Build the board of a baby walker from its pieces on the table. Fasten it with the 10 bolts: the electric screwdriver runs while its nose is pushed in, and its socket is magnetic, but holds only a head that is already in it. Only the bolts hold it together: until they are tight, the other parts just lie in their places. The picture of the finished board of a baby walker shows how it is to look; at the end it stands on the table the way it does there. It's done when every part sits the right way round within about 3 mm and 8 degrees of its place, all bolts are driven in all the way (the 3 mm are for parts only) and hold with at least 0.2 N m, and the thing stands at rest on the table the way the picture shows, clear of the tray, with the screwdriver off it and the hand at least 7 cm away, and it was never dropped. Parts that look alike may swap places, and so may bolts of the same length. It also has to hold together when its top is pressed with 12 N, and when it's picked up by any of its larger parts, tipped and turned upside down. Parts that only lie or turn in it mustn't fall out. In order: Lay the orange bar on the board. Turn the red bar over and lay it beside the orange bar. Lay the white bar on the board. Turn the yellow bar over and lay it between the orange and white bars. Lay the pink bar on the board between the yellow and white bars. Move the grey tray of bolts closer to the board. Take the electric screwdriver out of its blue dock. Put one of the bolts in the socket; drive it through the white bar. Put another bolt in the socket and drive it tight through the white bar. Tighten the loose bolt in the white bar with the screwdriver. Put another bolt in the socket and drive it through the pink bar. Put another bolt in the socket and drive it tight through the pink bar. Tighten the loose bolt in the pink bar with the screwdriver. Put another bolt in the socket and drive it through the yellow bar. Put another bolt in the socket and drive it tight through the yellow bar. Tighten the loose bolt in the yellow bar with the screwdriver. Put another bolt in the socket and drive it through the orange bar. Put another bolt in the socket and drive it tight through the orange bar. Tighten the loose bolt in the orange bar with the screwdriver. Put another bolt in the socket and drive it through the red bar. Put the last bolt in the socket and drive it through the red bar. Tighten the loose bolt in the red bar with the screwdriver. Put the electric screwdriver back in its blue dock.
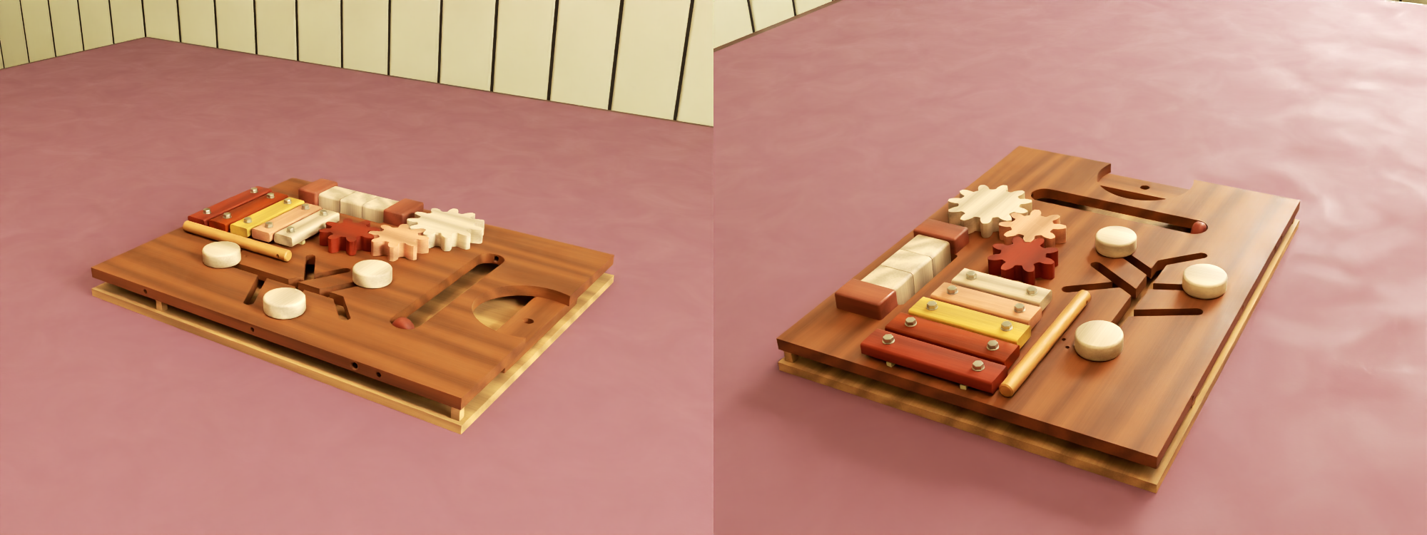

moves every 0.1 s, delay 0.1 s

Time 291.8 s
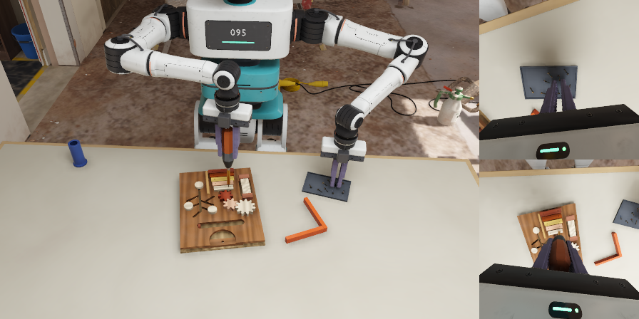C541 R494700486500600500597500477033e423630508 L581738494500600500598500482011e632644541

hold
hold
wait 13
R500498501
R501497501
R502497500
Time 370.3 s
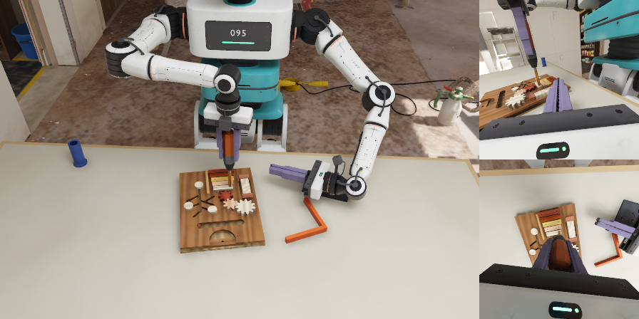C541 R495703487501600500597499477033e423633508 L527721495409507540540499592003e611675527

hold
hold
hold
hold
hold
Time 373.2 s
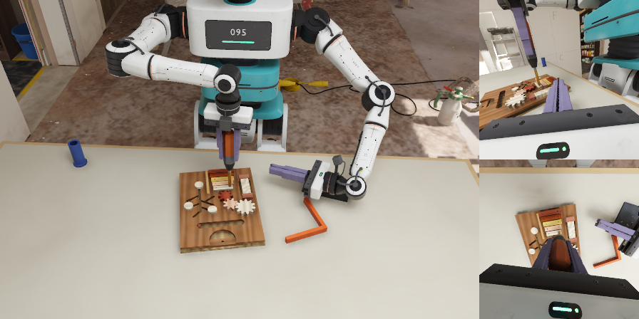C541 R495703487501600500598499481033e423632508 L527721495409507540540499592003e611675526

R500495500
R501494499
hold
hold
hold
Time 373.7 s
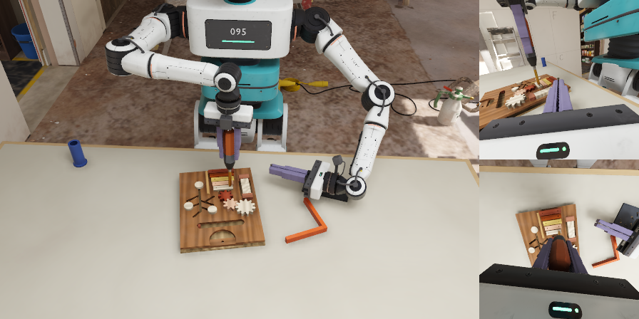C541 R495702487501600500598499482033e423631508 L527721495409507540540499592003e611675526

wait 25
R500497501
R500495501
R501491501
R503486501
R510481503
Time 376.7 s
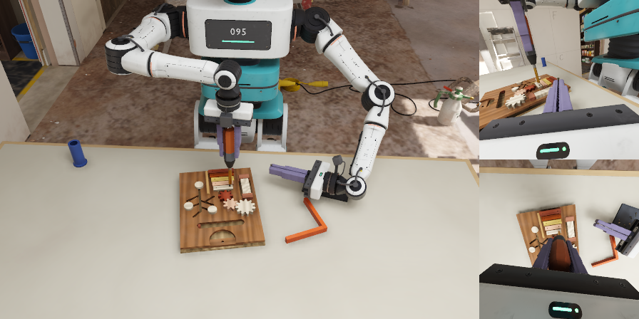C541 R496698487501600500598499482033e424630508 L527721495409507540540499592003e611675526

R518477505500501500500
R527476506
R535477507500501500500
R540479508500502500500
R542481511
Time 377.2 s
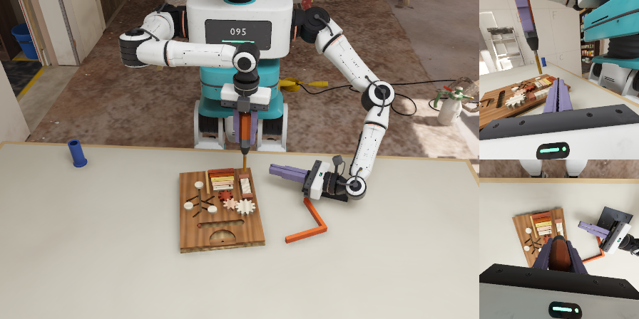C541 R512687490500600500598500480033e439623506 L527721495409507540540499592003e611675526

R538485510499502500500
R533489508
R525494505500501499500
R515498502
R506499500 L500500500
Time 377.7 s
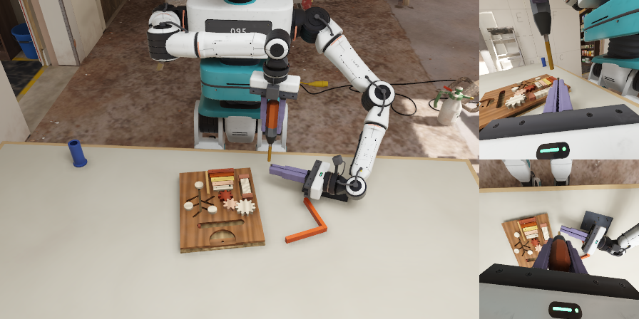C541 R527682494500600500597500477033e454621508 L527721495409507540540499592003e611675526

hold
R500499500
hold
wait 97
R500501502
R500503504
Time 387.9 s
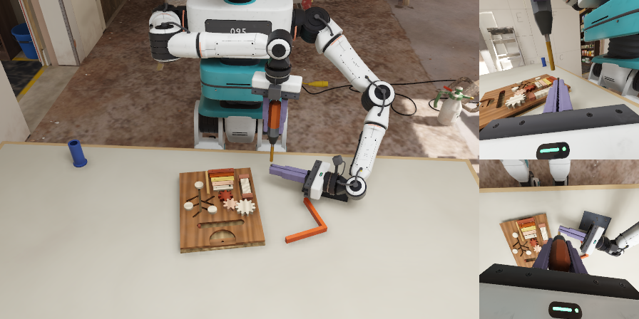C541 R528682494500600500597500477033e454621508 L527721495409507540540499592003e611675526

R500507505
R501509505
R501508504
R501506502 L500499500
R500505500
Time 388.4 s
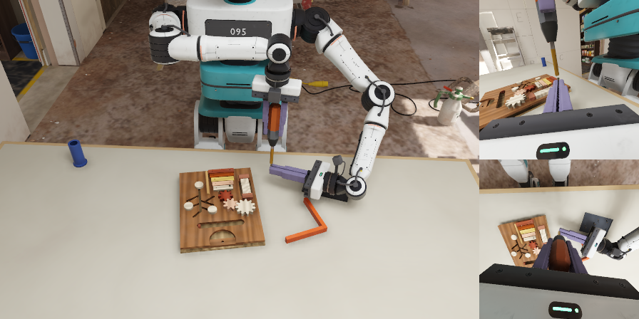C541 R528687496500600500597500477033e454623507 L527721495409507540540499592003e611675526

R500504500
R500503500
R500504500 L500499500
R500505500
R499506500
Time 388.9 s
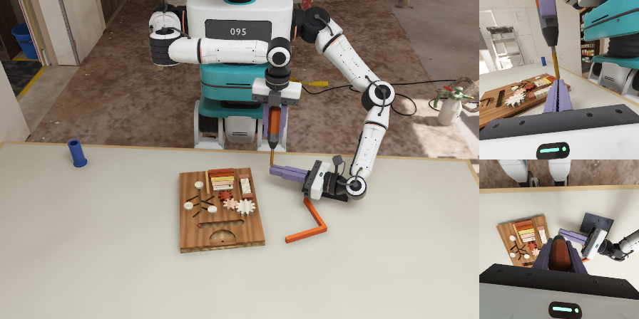C541 R528689496501600500597499477033e454624507 L527722495409508540540499592003e611675527

R499505500 L500497500501500501508
R499504500 L500497500
hold
hold
hold
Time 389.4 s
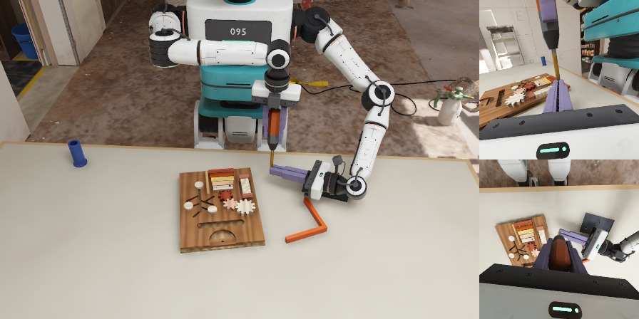C541 R528690496501600500597499478033e453625507 L527722495409508540540499592003e611675527

R500501500
R500499500 L500497500
R499499500
R499499500
hold
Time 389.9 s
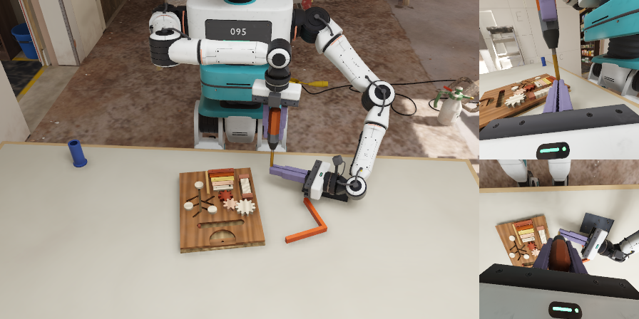C541 R528689496501600500597499477033e454624507 L527721495409507540540499592003e611675526

hold
hold
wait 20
L500499500500500501514
L500499500500500501508
hold
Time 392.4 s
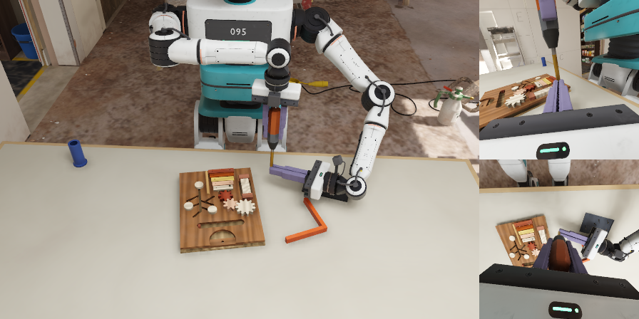C541 R528689496501600500597499477033e454624507 L527721495408507540540499592003e611675526

hold
hold
hold
R500498500
L502500499
L506499498
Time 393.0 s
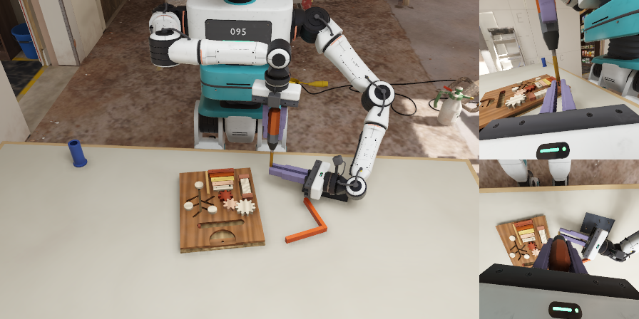C541 R528690496500600500597500477033e454625507 L527721495408507540540499592011e611675526

R498497499 L511500498499502497500
R494496499 L516501498497504494497
R486496497 L522503500494507489500
R477497494 L527505503491511483500
R467499491 L529507506487514479500
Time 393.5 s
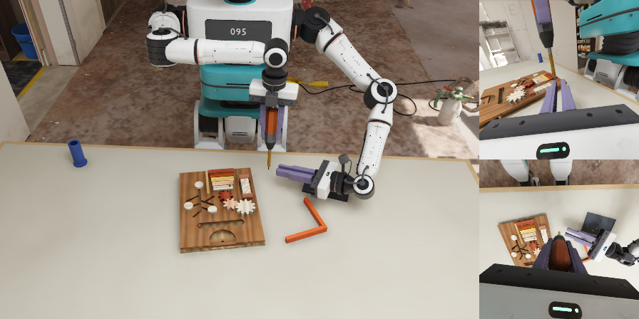C541 R524689495501600500597499477033e448624506 L536722495414520546547499588010e613668525

R460501489 L531509506484516477504
R456503488 L533509505482517477500e511468496
R455504488e460501504 L533508505481517477500
R456505489 L533507505480517478500
R459506490 L532507505479517480500
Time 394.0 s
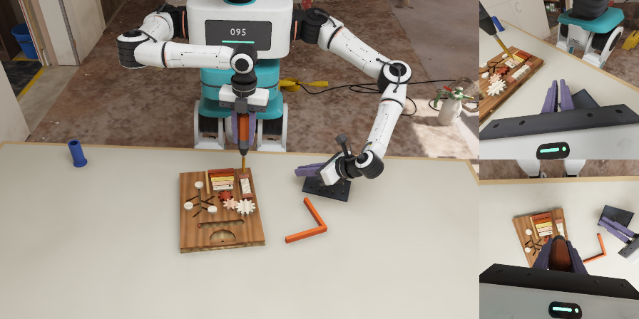C541 R501691488501600500597499477033e426626508 L553727498448568552571500570008e620652525

R465508492 L532508503477517482500
R472509493 L533508502476517483500
R482508495 L533509500475517485500
R490506497 L532511498475517487500
R495503498 L525512497478514489500
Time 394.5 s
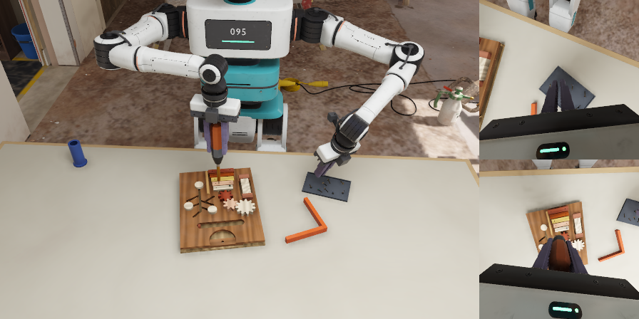C541 R486696485501600500597499477033e415629511 L571732499487596524590501544008e630644536

L517513497482511492500
L510511498488508495500
L506508499494504497500
L502504500498502499500
hold
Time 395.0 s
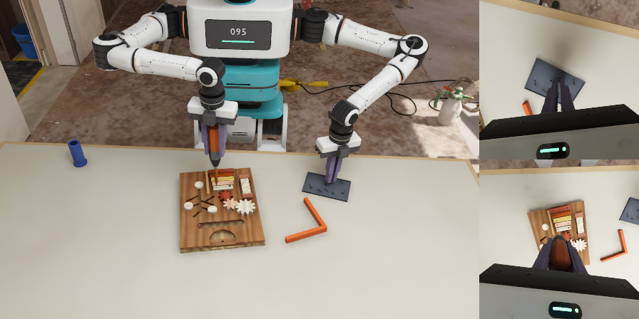C541 R485696484501600500597500477033e415629511 L578737498500600500596500529008e633644542

L500500500500500500500
hold
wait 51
R500500501 L501502501
R500502502 L501504502
R500504502 L502506502500499500500
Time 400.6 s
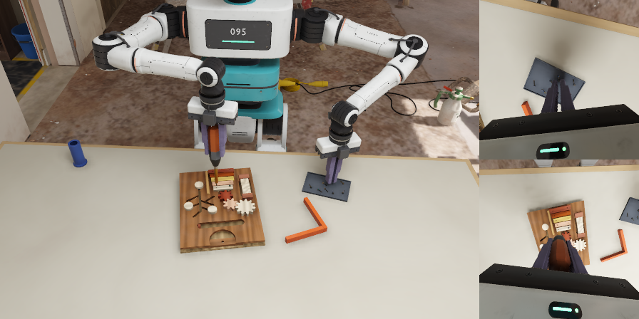C541 R485697485501600500597499477033e415629511 L578738498500600500596500529008e633644542

R500504502 L502507502
R499504501 L501507501
R499504500 L501506501
R500503501 L500504501
R501501502 L500502500
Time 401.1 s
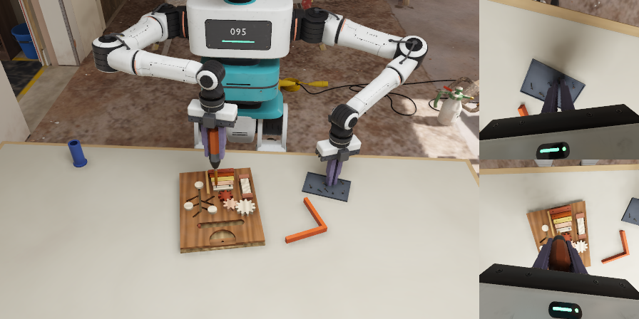C541 R484700485500600500597500477033e414631511 L578741498500600500596500530008e633645542

R500499502
R498500500
R499500499
R501499500
R501498501
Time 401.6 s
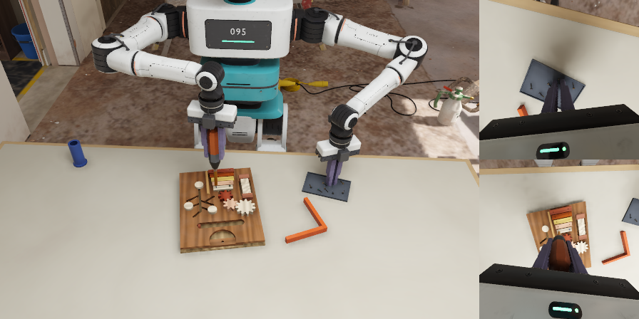C541 R484700486501600500597499477033e414631511 L578741498500600500596500530008e633645542

R500499502
hold
R499499500
hold
R500499499
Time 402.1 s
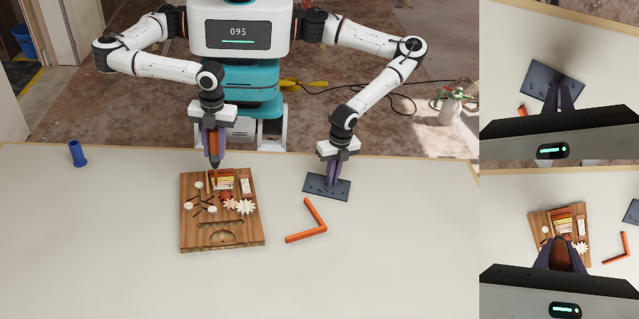C541 R484700486501600500597499477033e413631511 L578741498500600500596500530008e633645542

hold
hold
hold
hold
hold
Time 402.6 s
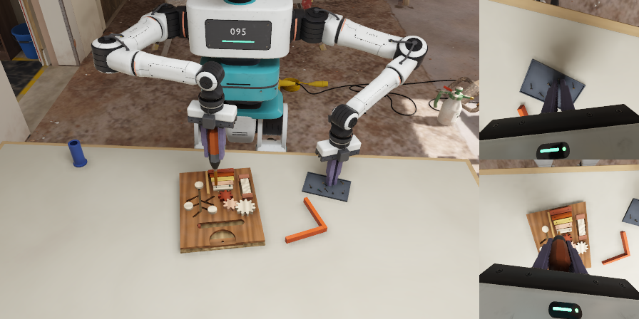C541 R484700486501600500597499477033e414631511 L578741498500600500596500530008e633645542

hold
hold
hold
hold
hold
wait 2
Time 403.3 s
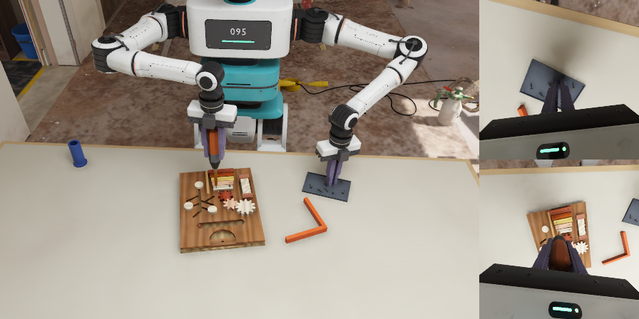C541 R484700486501600500597499477033e414631511 L578741498500600500596500530008e633645542

hold
hold
hold
hold
hold
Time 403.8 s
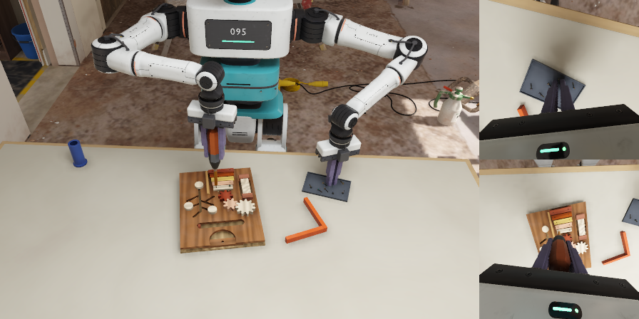C541 R484700486501600500597499477033e414631511 L578741498500600500596500530008e633645542

hold
hold
hold
hold
hold
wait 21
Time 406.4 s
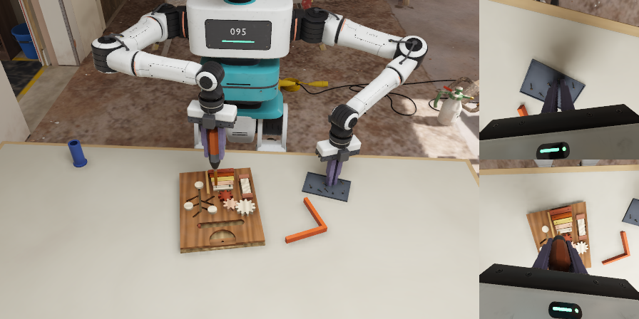C541 R484700486501600500597499477033e414631511 L578741498500600500596500530008e633645542

hold
hold
hold
hold
hold
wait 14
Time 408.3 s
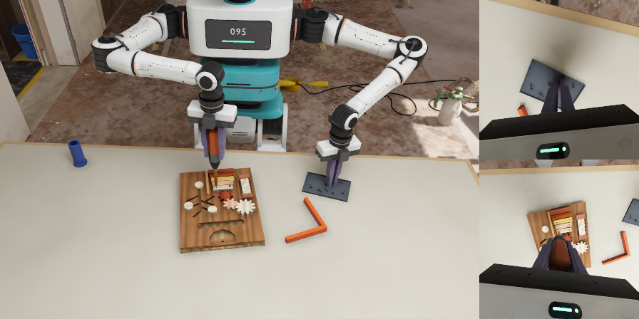C541 R484700486501600500597499477033e414631511 L578741498500600500596500530008e633645542

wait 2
L500502500500500500497
R500500499
R500501499
R500502498
R500502498
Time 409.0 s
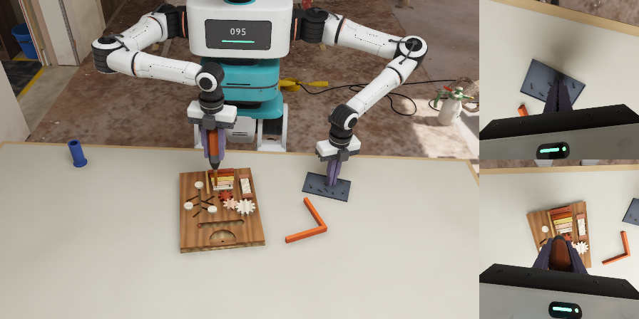C541 R484701485501600500597499477033e414632511 L578741498500600500596500530003e633645542

R500501498
R501501498
R502500500
R502499502
R501499502
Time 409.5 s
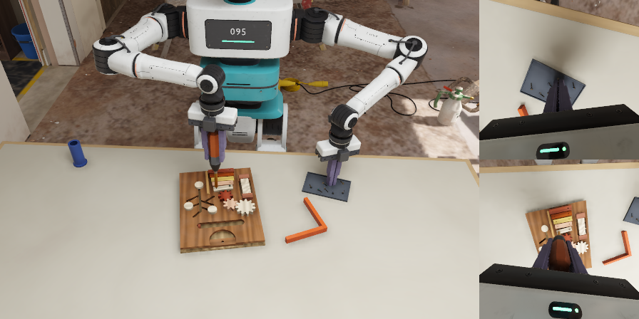C541 R485702485500600500597500477033e414632511 L578741498500600500596500530002e633645542

R500499501
R499499500
R499500499
R501499498
hold
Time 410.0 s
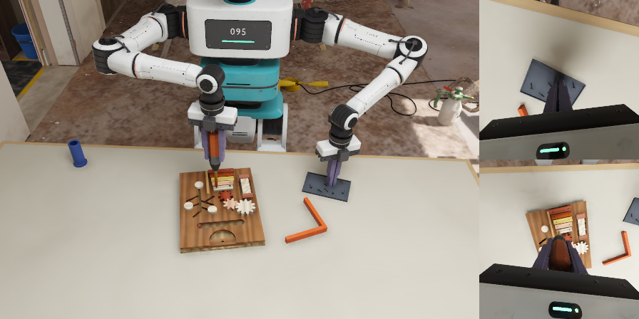C541 R484702485501600500597499477033e414632511 L578741498500600500596500530002e633645542

R502500500
R501500501
R500500502
R499500501
R499500500
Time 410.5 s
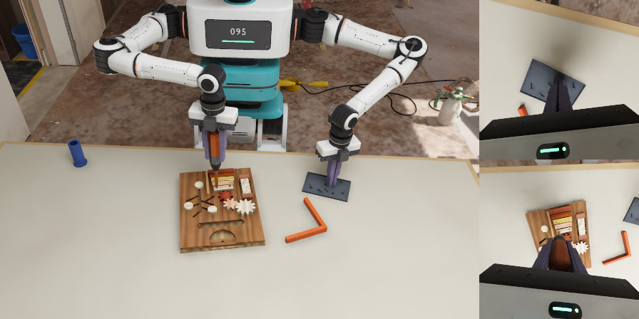C541 R485702485501600500597499477033e414632511 L578741498500600500596500530002e633645542

R499501499
R500501499
hold
R501501500
hold
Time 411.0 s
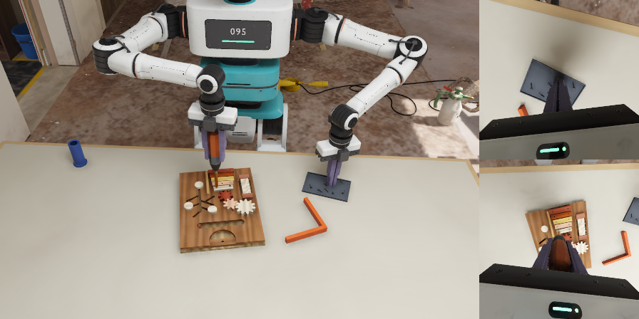C541 R485702485501600500597499477033e414632511 L578741498500600500596500530002e633645542

R500500501
hold
hold
hold
hold
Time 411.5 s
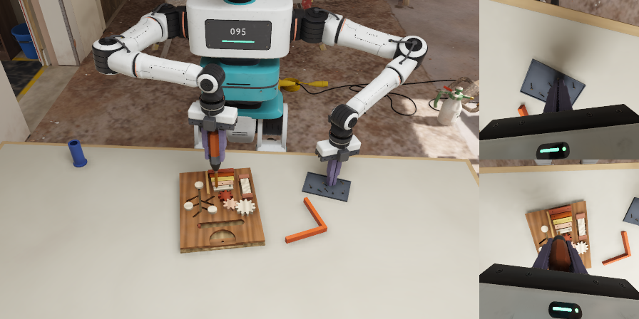C541 R485702485501600500597499477033e414632511 L578741498500600500596500530002e633645542

hold
hold
hold
hold
hold
hold
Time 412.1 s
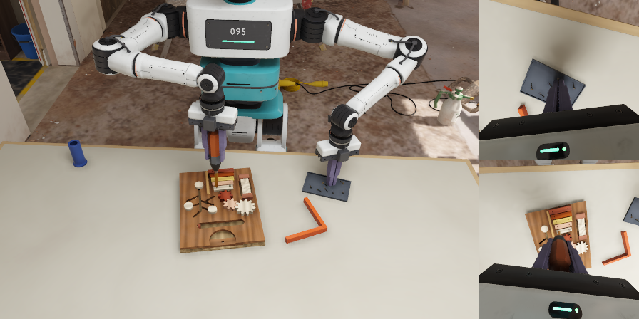C541 R485702485501600500597499477033e414632511 L578741498500600500596500530002e633645542

hold
hold
hold
hold
hold
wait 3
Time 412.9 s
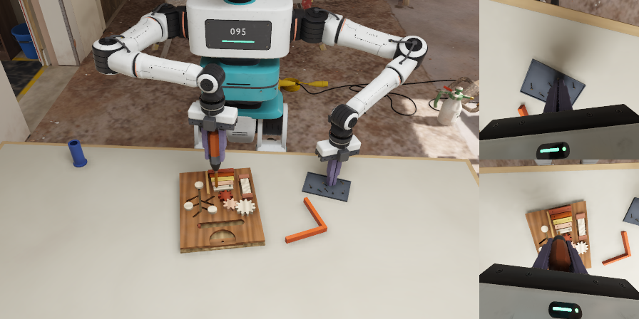C541 R485702485501600500597499477033e414632511 L578741498500600500596500530002e633645542

hold
hold
R499500499
hold
R498500499
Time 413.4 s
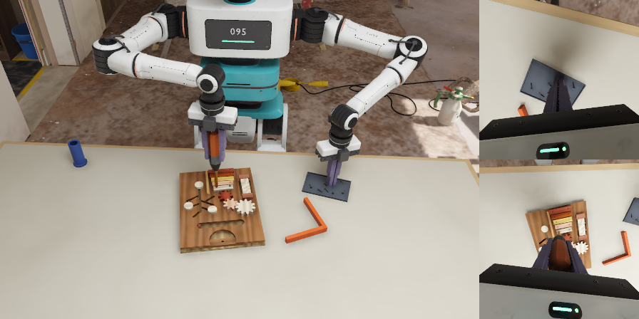C541 R484702485501600500597499478033e414632511 L578741498500600500596500530002e633645542

R498500500
R499500502
R500500502
R502500501
R502499499
